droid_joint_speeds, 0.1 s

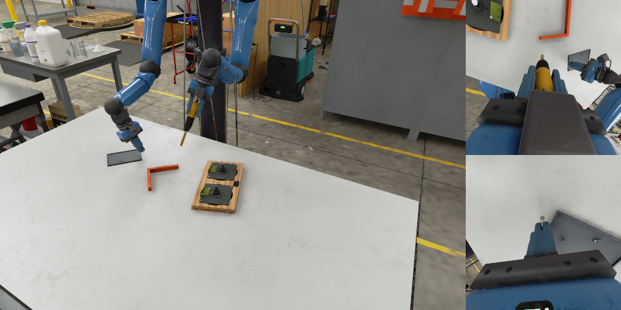R joints 11 18 68 18 -95 112, 520 -233 39, -8 32 -94, 83 -51 -24, 2. L joints -16 17 107 16 -106 30, 536 24 243, 19 -34 -92, 8 -93 36, 31. Torso joints 734. Base. Camera 1657 290 791, -83 -8 -55, -9 100 1

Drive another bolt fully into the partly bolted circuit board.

[0.10, -0.15, 0.05, 0.62, 0.01, -1.02, 1.00, -0.22, -0.18, -0.03, 0.43, 0.39, 0.16, 1.00, 0.000, 0.000, 0.000, 0.00]
